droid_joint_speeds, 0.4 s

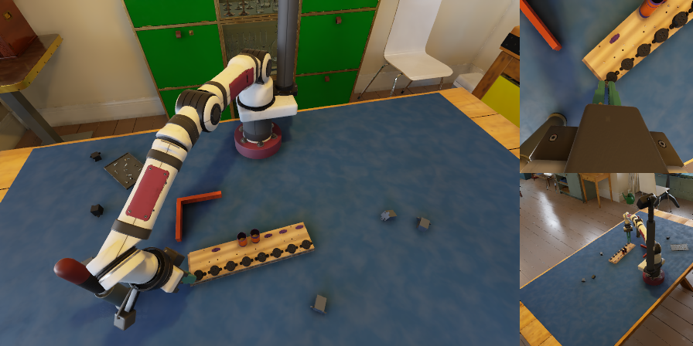R joints 30 74 36 -28 100 159, 453 -243 41, -18 16 -97, 65 76 1, 6. Camera 654 -95 614, -63 9 -77, 18 98 -3

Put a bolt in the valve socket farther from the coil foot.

[0.00, 0.02, 0.00, 0.01, -0.02, 0.01, 1.00]
